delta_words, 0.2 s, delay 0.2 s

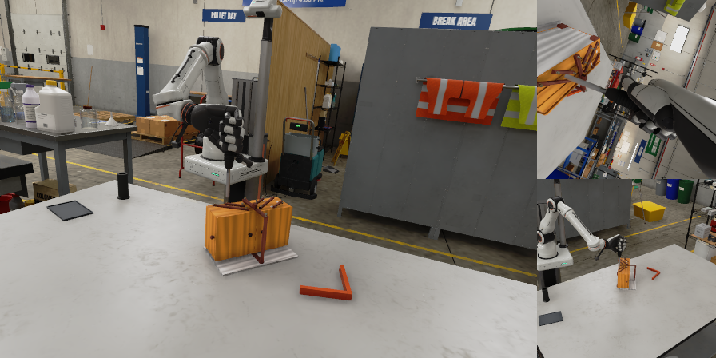R -67 183 786, 41 33 -85, 90 -1 43, 0, tips 92 136 113, 31 50 89, 8 51 79, -17 52 69, -42 62 70. Base. Camera 503, 3 30 95, 100 -10 0

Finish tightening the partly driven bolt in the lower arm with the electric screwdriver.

R right 29 up 5 near 3 tipaway 0 open 1t499499500i500501498m500503500r500502498l500501499 B500500500
